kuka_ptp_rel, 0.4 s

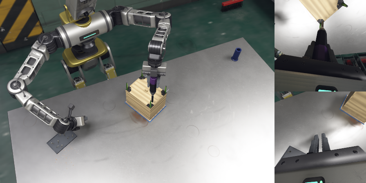R joints 82 55 -98 81 -49 82 -133, 421 -225 879, -35 58 -74, 55 76 34, 11. L joints 106 31 -85 77 98 -88 9, 555 133 1095, 24 -18 -95, 62 78 1, 34. Torso joints 382. Base. Camera 1176 -326 2148, -49 29 -82, 52 85 -1

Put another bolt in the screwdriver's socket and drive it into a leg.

R: PTP_REL {A1 2.24, A2 4.39, A3 -1.58, A4 6.05, A5 -13.09, A6 -0.51, A7 -6.25}
L: PTP_REL {A1 0.00, A2 -0.01, A3 0.01, A4 -0.08, A5 -0.02, A6 0.00, A7 -0.07}
L: GRIP(23.6)
